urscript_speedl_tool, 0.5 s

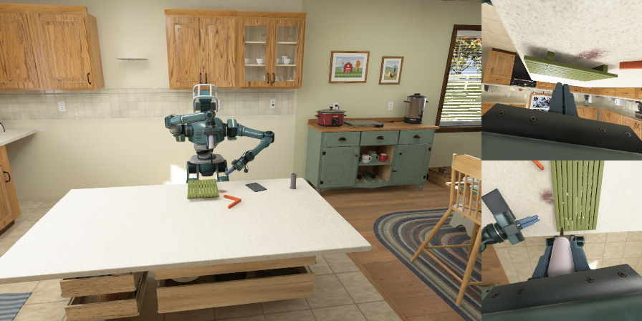R -206 492 2053, 0 100 0, -95 0 -32, 33. L -99 705 2039, -79 51 -33, 34 -9 -94, 2. Base. Camera 1568, 0 29 96, 100 0 0

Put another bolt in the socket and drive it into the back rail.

speedl(in_tool([0.000, 0.000, 0.000, 0.00, 0.00, 0.00]), a=5) # right
rq_move(252) # right
speedl(in_tool([-0.117, -0.085, 0.101, -0.05, -0.73, -0.20]), a=5) # left
rq_move(255) # left
set_base([0.000, 0.000, 0.000])
